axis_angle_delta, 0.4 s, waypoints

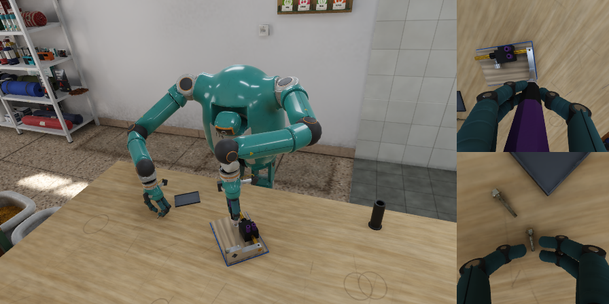R 465 -216 18, 1 4 -100, 15 99 4, 17, tips 0 -18 129, 12 16 131, -12 16 131. L 565 190 224, -1 2 -100, 87 50 0, 16, tips 0 16 145, 12 -16 146, -12 -19 146. Base. Camera 1220 502 906, -77 -37 -53, -38 92 -9

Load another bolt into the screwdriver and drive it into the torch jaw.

right position: 0.0 0.0 0.0; gripper: 1.7; thumb: 0.0 0.1 0.0; index: 0.0 0.0 0.0; middle: 0.0 0.0 0.0
left position: 0.0 0.0 -0.9; gripper: 0.2; thumb: 0.0 -2.8 -1.5; index: 0.0 2.6 -1.3; middle: 0.0 2.6 -1.1
